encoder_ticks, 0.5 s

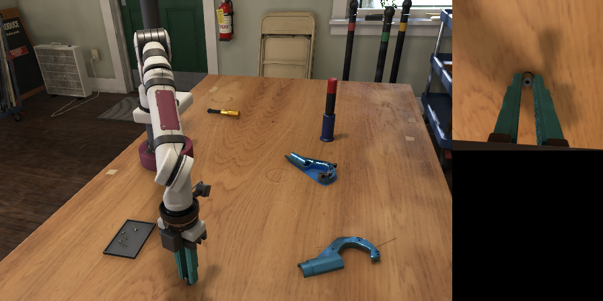R joints 59 60 67 -17 62 29, 262 -443 25, 0 -1 -100, 97 -25 0, 14. Camera 508 -885 581, -29 82 -49, 95 30 -5
2721,2732,2811,1859,2754,2377,14

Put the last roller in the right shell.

2714,2713,2827,1858,2758,2383,0
